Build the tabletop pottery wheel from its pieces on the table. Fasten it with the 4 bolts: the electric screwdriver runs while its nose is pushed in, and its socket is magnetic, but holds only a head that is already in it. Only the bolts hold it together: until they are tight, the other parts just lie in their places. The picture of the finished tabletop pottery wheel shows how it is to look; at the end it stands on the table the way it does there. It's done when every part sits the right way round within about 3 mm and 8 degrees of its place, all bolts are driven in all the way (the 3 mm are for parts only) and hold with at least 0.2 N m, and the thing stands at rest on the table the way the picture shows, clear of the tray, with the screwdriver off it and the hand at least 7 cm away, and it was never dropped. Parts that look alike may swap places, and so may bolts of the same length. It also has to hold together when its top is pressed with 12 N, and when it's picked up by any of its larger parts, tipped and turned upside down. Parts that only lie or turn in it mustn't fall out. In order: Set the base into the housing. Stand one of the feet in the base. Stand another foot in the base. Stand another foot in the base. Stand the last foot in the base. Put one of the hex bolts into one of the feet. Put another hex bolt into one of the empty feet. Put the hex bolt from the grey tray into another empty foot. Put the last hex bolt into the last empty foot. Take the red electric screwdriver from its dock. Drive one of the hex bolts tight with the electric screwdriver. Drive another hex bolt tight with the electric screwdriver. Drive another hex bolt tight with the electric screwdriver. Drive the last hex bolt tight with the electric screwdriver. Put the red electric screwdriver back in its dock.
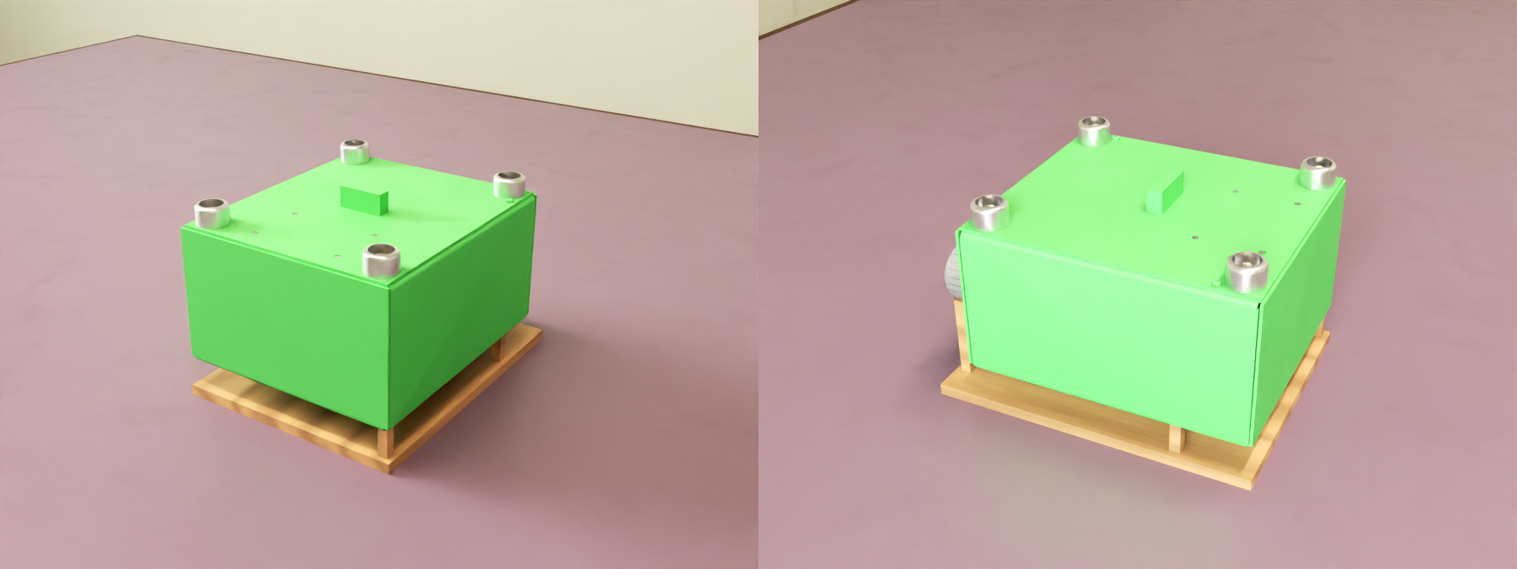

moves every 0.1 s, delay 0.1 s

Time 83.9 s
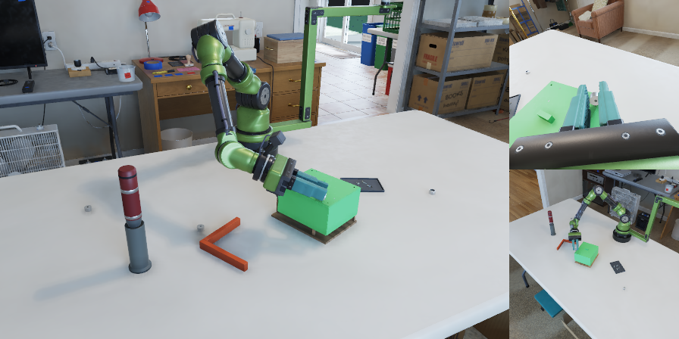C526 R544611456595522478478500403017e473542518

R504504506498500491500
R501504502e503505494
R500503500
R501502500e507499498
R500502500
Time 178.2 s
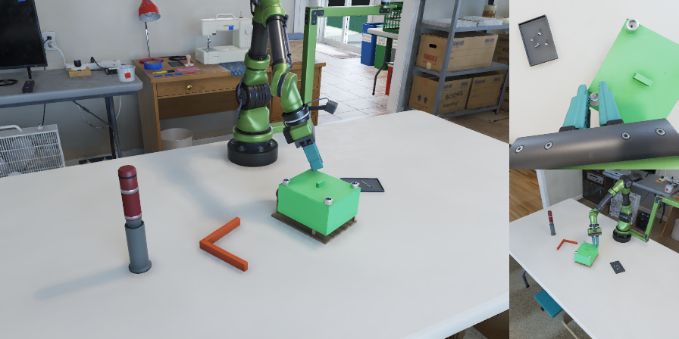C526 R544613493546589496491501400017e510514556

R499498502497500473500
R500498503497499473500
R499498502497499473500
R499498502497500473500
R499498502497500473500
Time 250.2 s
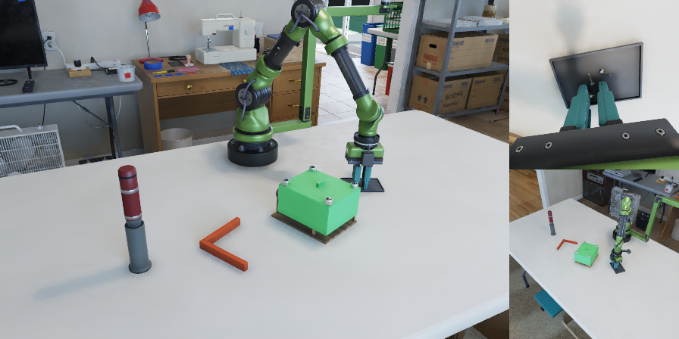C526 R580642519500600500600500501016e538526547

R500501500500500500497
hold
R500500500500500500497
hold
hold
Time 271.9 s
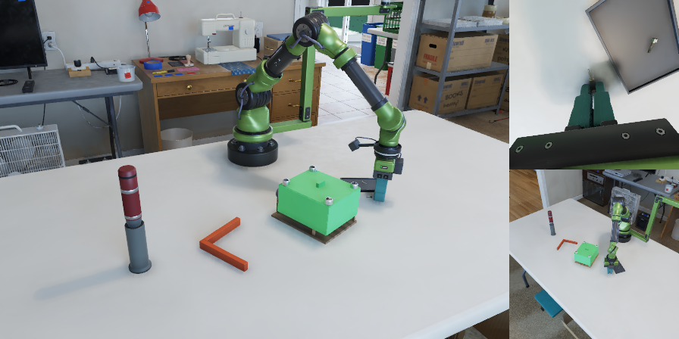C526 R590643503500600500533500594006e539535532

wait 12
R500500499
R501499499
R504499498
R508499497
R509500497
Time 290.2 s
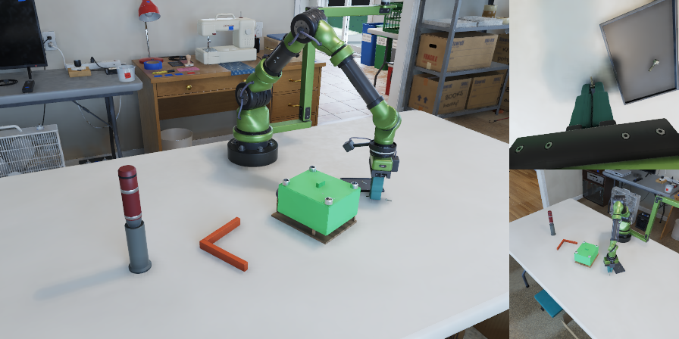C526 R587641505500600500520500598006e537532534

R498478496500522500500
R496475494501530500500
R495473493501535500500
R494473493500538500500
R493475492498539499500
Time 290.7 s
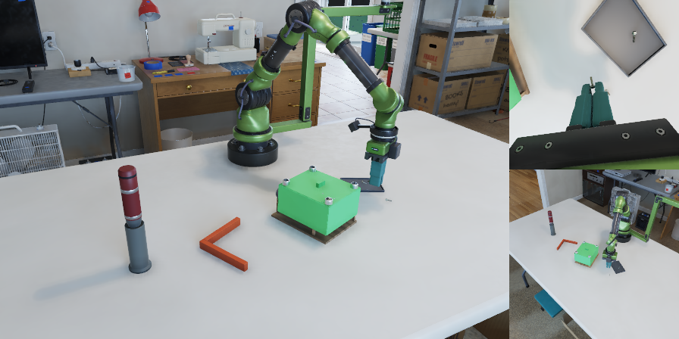C526 R585628501500600500570500572006e534527541

R493477490496538498500
R493480490493534497500
R492482490490531496500
R491484489486528496500
R492486490483526497500
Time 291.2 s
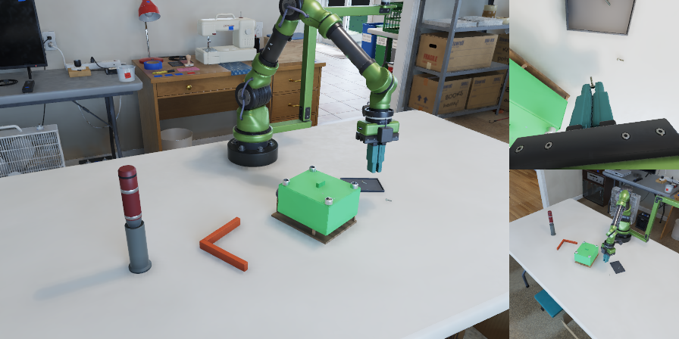C526 R581617496503599483599500517006e530520551

R493488490481525499500
R492489490481524501500
R492491490482524502500
R491491489483524503500
R491492488483523505500
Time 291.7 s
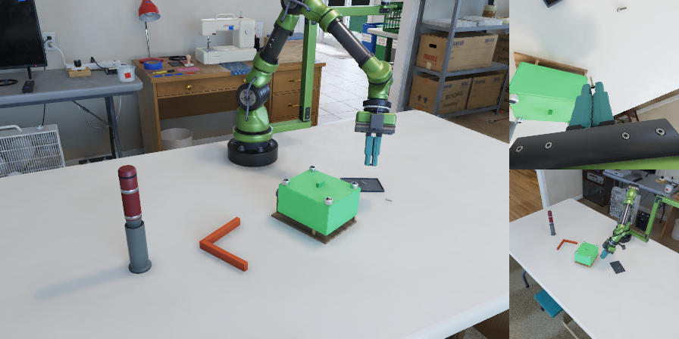C526 R576611490486587453596500472006e534520560

R492492489484522507500
R492493489485522508500
R491494489485522509500
R490496489485521510500e530522495
R490496488486519511500
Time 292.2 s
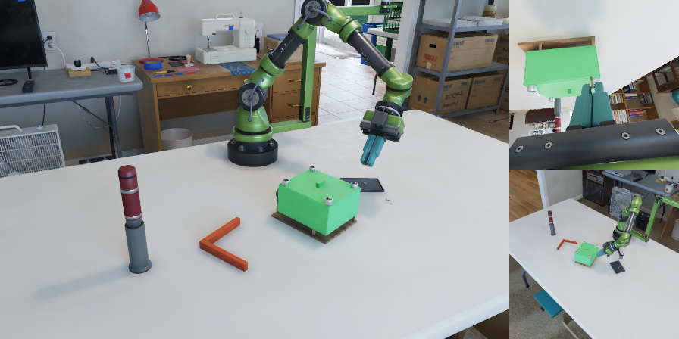C526 R571607484451566443576500435006e549529561

R489497485486515514500
R487497484485511517500
R487498484484506518500e525530495
R488500484484502518500
R489504487487501515500
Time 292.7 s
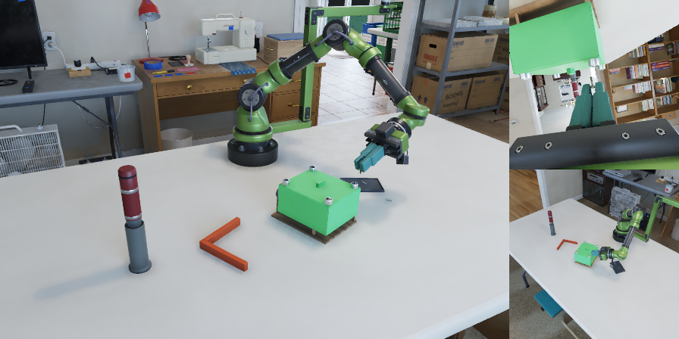C526 R565606477427535441563500422006e562542559

R493506491491500511500
R496507494495500506500
R498507497
R499507499
R500505500
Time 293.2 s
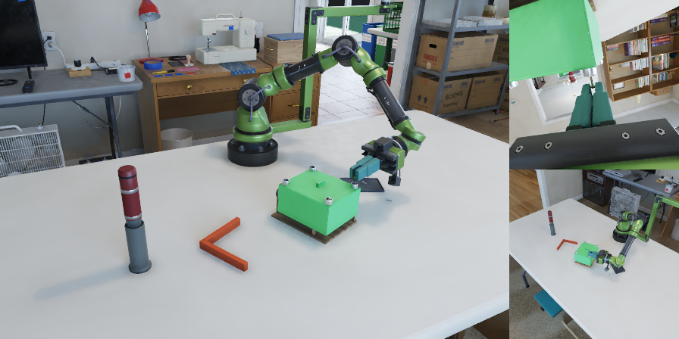C526 R562610473423517438563499422006e569553558

R500503500
hold
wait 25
R501500500
hold
hold
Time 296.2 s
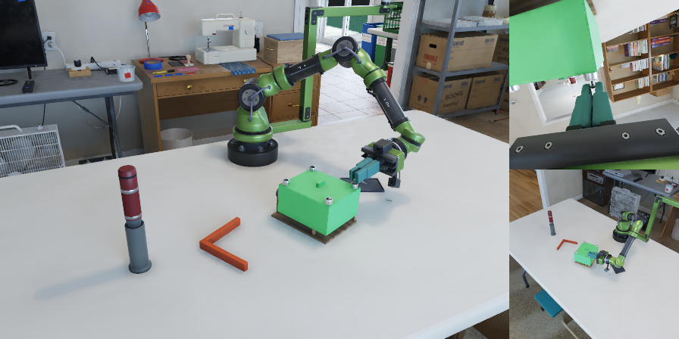C526 R562611473423517438563499422006e569554558

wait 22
R500501500
hold
R500502500
hold
R500501500
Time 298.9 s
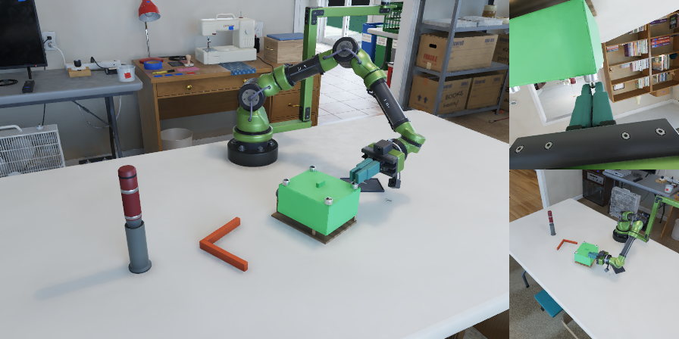C526 R563611473423517438563499422006e569554557

R500501500
hold
R500501500
R500501500
hold
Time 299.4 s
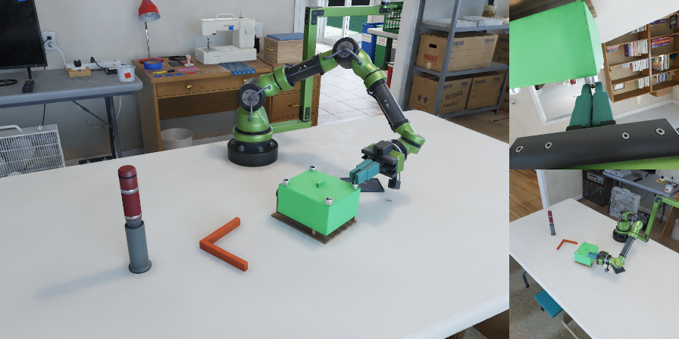C526 R563612473423517438563499422006e569554557

hold
hold
hold
Re503504505
hold
hold
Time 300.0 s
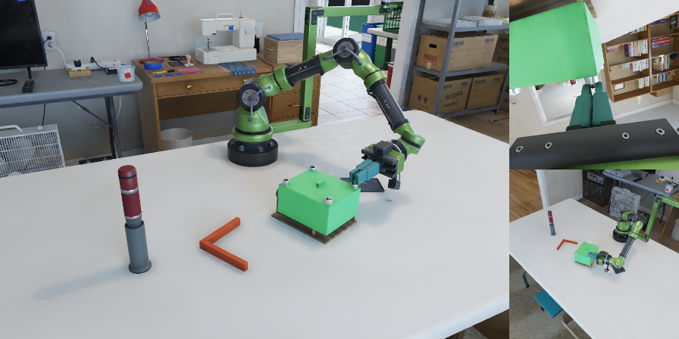C526 R562612473423517438563499422006e570555559

hold
hold
hold
hold
hold
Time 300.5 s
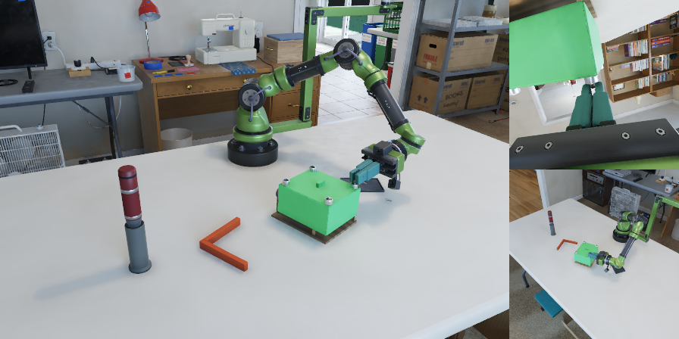C526 R563612473423517438563499422006e570555559

hold
hold
hold
hold
hold
hold
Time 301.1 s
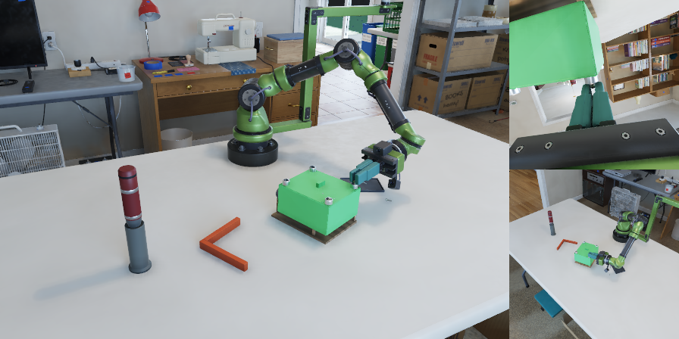C526 R563612473423517438563499422006e570555559

hold
hold
hold
hold
hold
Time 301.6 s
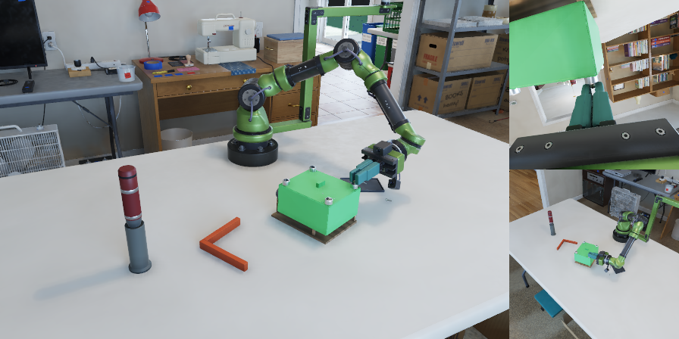C526 R563612473423517438563499422006e570555559

R500500501
hold
hold
hold
hold
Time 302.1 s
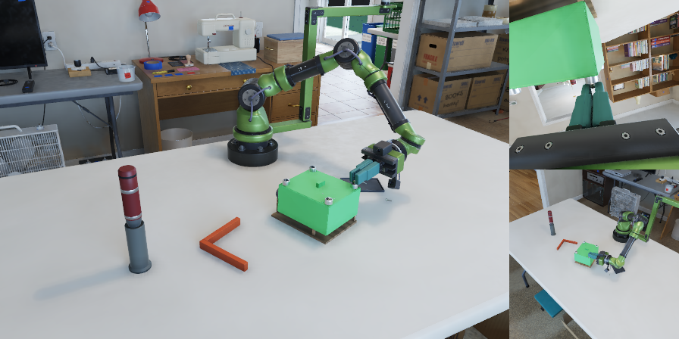C526 R563612473423517438563499422006e570555559

hold
hold
hold
hold
hold
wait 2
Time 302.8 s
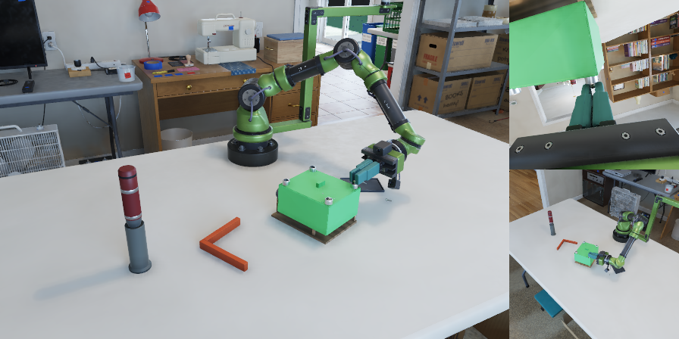C526 R563612473423517438563499422006e570555559

hold
hold
hold
hold
hold
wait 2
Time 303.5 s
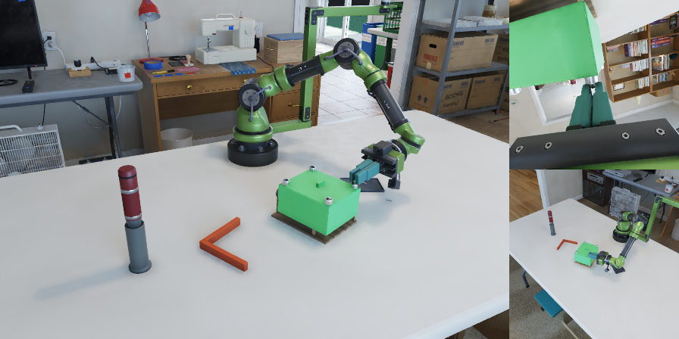C526 R563612473423517438563499422006e570555559

hold
R500500500500500500514
R500500500500500500506
hold
hold
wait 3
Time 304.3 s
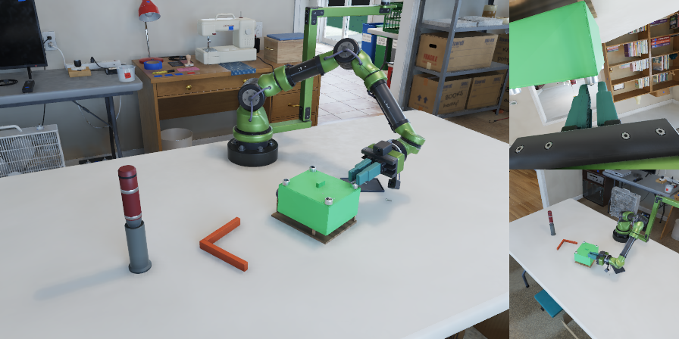C526 R563612473423517438563499422012e570555559

hold
hold
hold
hold
hold
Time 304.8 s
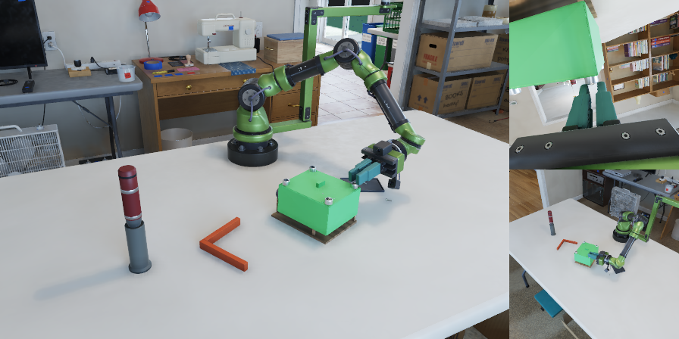C526 R563612473423517438563499422012e570555559

hold
hold
hold
hold
hold
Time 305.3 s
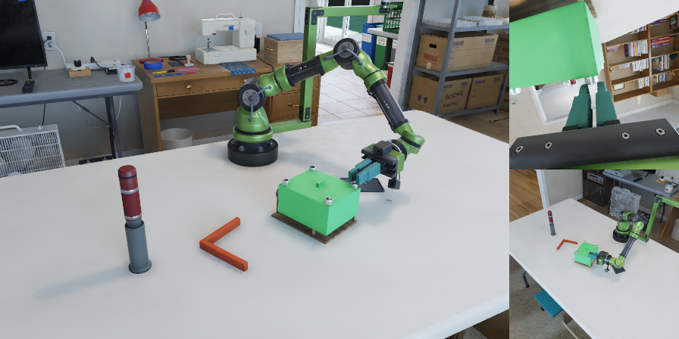C526 R563612473423517438563499422012e570555559

hold
hold
hold
hold
hold
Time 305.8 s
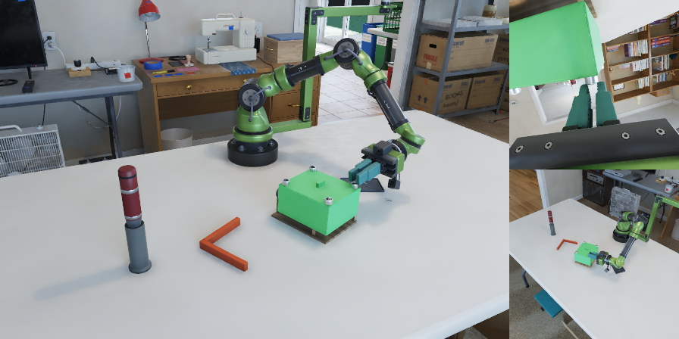C526 R563612473423517438563499422012e570555559

hold
hold
hold
hold
hold
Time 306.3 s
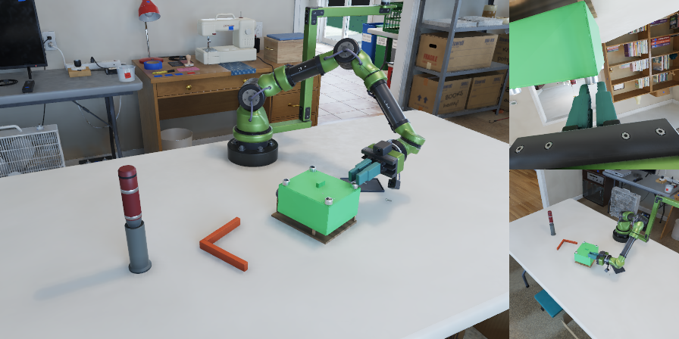C526 R563612473423517438563499422012e570555559

hold
hold
hold
hold
hold
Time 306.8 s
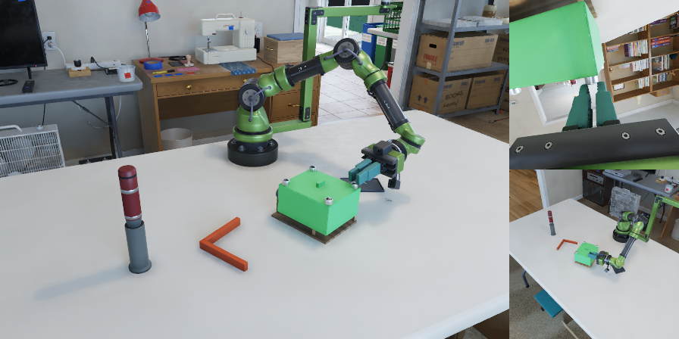C526 R563612473423517438563499422012e570555559

hold
hold
hold
hold
hold
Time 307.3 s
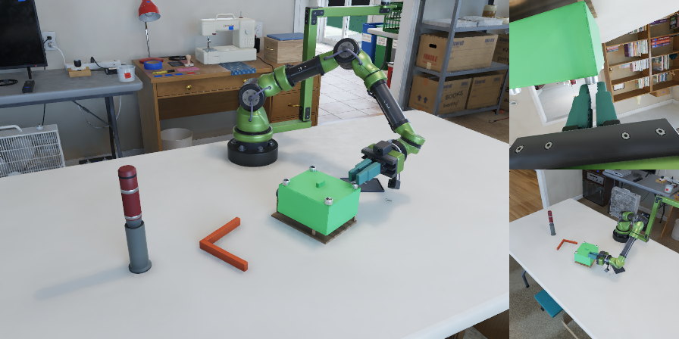C526 R563612473423517438563499422012e570555559

hold
hold
hold
hold
hold
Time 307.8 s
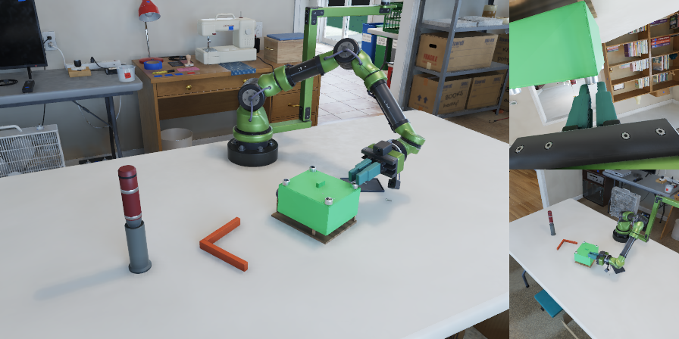C526 R563612473423517438563499422012e570555559

hold
hold
hold
hold
hold
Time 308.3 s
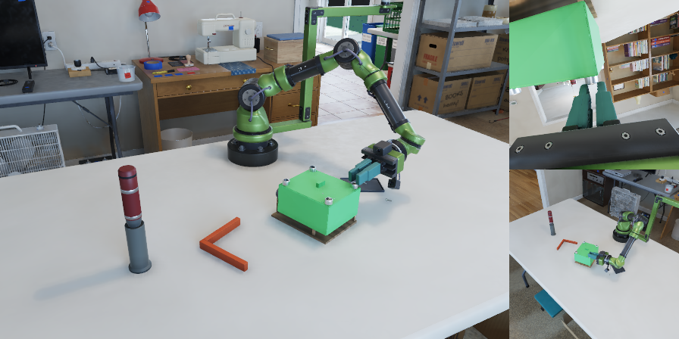C526 R563612473423517438563499422012e570555559

hold
hold
hold
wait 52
R500499500
R500496500
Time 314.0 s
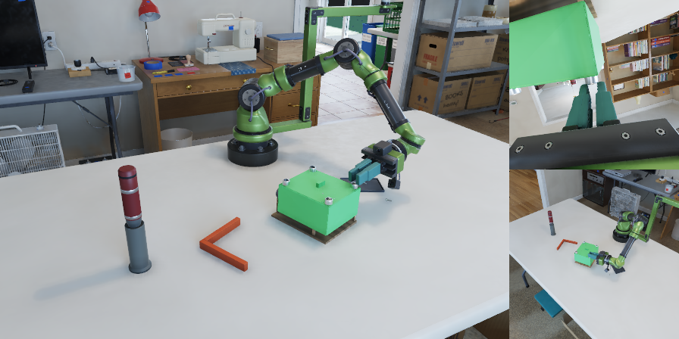C526 R563612473423517438563499422012e570555559

R502493501501501499500e495493496
R504491504503503497500
R507492507505506493500
R511494511508508489500
R514496515510510486500
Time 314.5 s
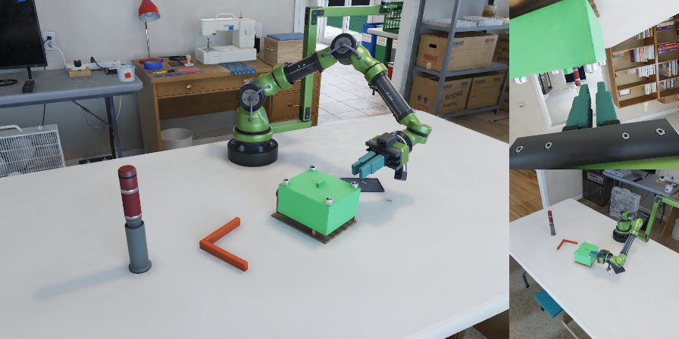C526 R566608476421529446556500417012e567550557

R516499517510512484500
R517503518510514482500
R519505519509514481500
R519508519508513481500
R518510518507513481500
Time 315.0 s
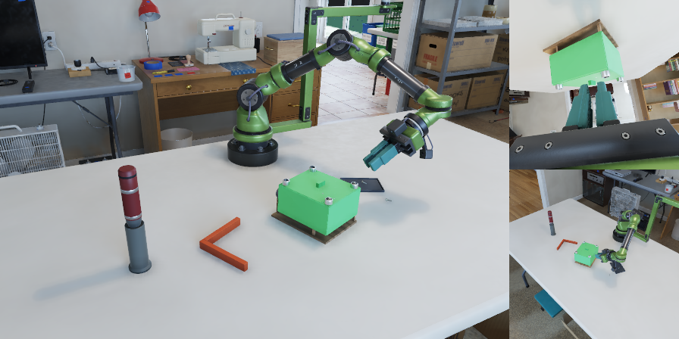C526 R575609485426560470537500407012e564548553

R518511517507513480500
R518513516506513479500
R517516516504514479500
R516518516503514479500
R515519515502514478500
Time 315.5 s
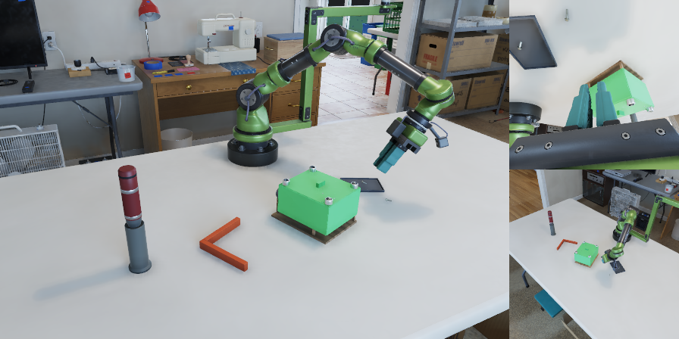C526 R585617495453588496510500400012e558542548

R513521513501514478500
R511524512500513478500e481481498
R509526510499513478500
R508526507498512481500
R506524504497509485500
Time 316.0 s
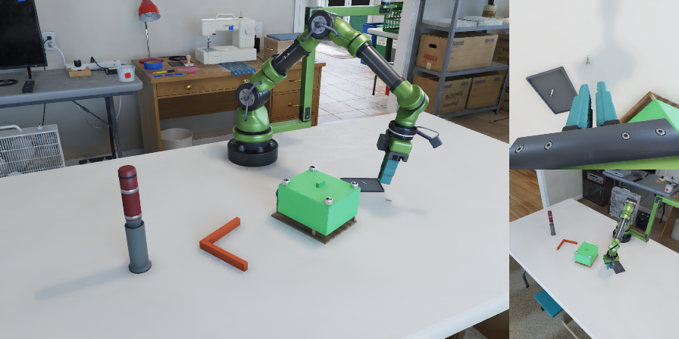C526 R591631501490600502484500401012e549534547

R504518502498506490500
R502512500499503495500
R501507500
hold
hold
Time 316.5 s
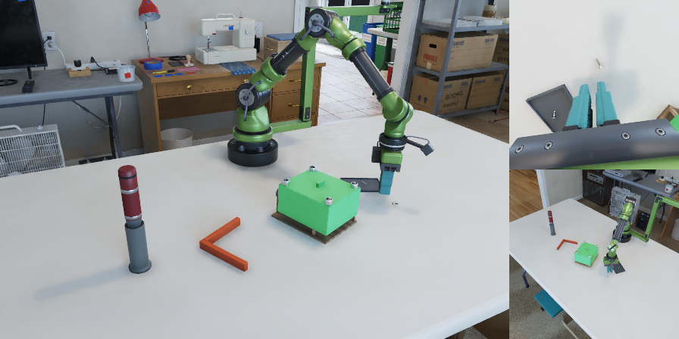C526 R592637502500600500479500402012e548533547

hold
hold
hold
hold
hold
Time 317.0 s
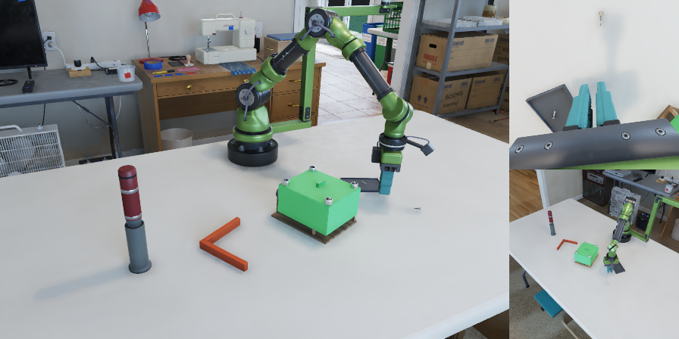C526 R592637502500600500479500402012e548533547

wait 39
R500498500
R500495501
R498492505500503501500
R495489512501506503500
R492489521502510505500
R488492531503515508500
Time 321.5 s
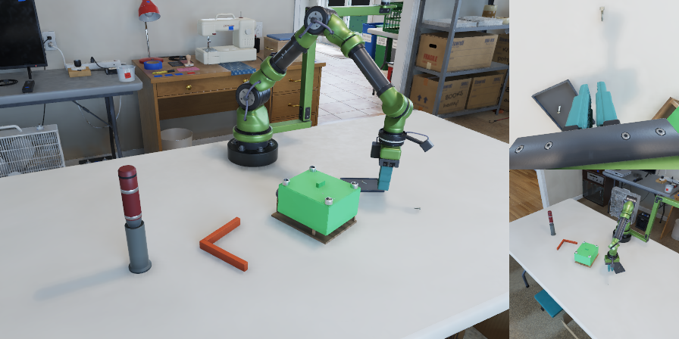C526 R591633506497600501473500404012e547530551

R485496538504518510500
R483500540505520510500
R485504535504518509500
R489508527504513507500
R493509517503508504500
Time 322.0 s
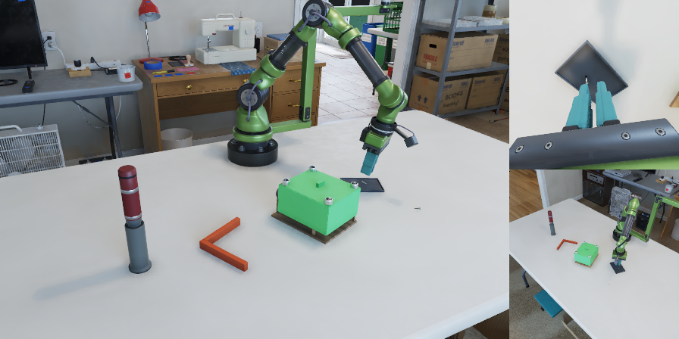C526 R583632525483598512443500418012e547528559

R496508508502504502500
R499505503
hold
hold
hold
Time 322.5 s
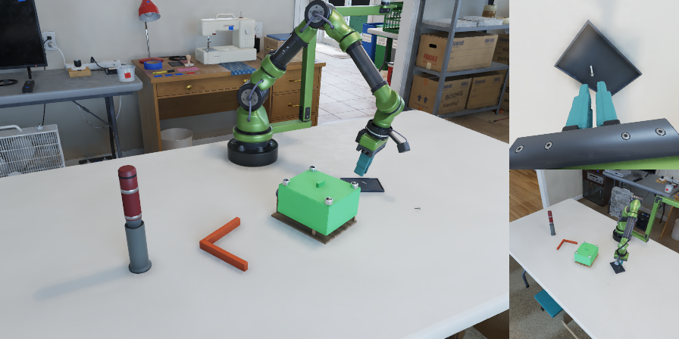C526 R581635528481597515439500421012e548529559

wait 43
R500502500
R500506500
R500510499500501500500
R500512499
R500511500
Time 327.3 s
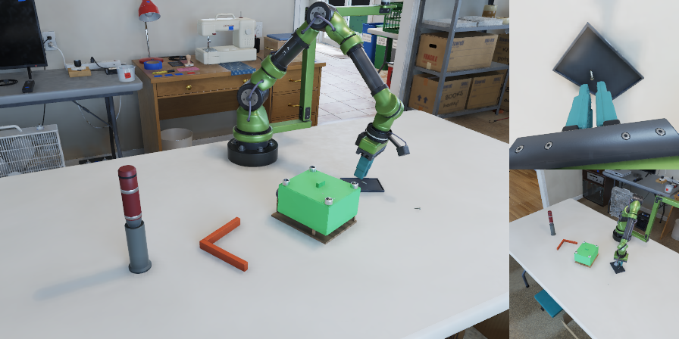C526 R582639528481597515438500421012e550531558

R499509500
R500506500
R500503500500500500488
R500501500
hold
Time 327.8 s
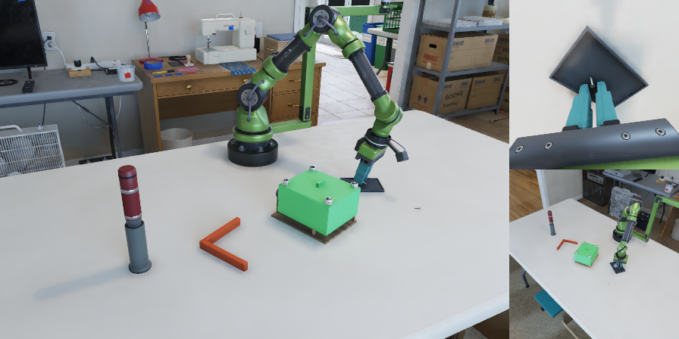C526 R581642528481597515438500421012e552532557

hold
hold
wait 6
Re504502507
hold
hold
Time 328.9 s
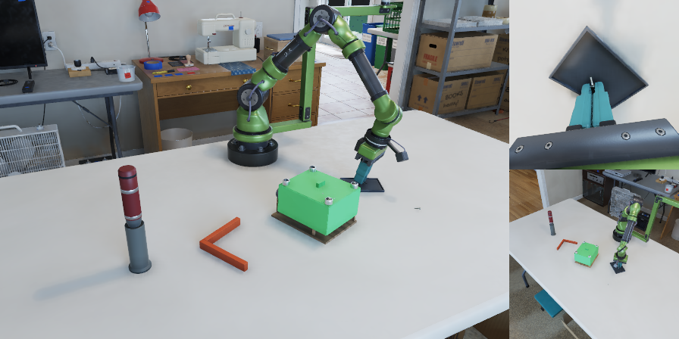C526 R581642528481597515438500421006e553532559

hold
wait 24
R500497500
R499493500
R497484500501502500500
R493474501503505501500
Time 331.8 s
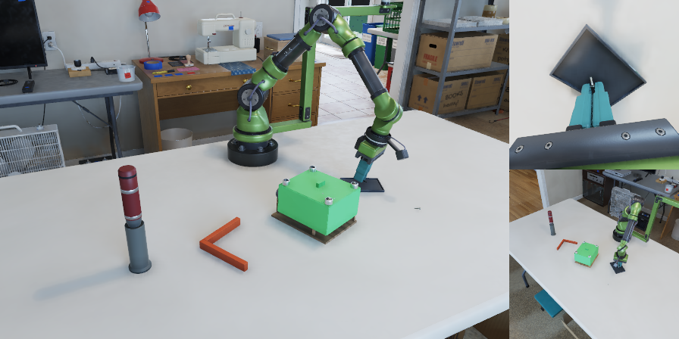C526 R581638528481597516437501422006e551530560

R488466502507510502500
R484463503510514502500
R482464504512517502500
R480469505513520502500
R481475506515522502500
